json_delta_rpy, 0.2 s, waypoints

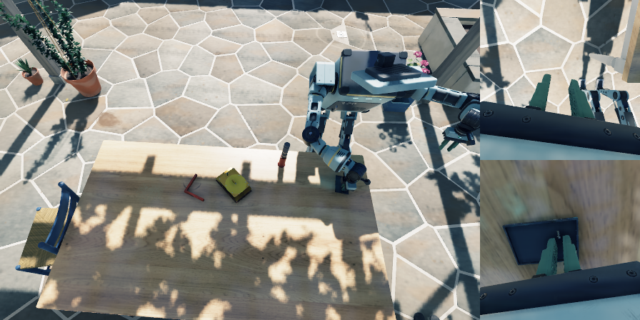R 590 -71 783, -1 1 -100, 100 -2 -1, 11. L 441 394 1039, 15 0 -99, -23 -97 -3, 30. Base. Camera 1259 -648 2187, -50 -3 -86, -7 100 0

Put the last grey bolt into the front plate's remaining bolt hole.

{"right": {"position": {"x": 0.1, "y": 0.0, "z": -4.0}, "rotation": {"roll": 0.2, "pitch": 0.4, "yaw": -0.5}}, "base": {"forward": 0.0, "left": -0.2, "turn_left": 0.0}}
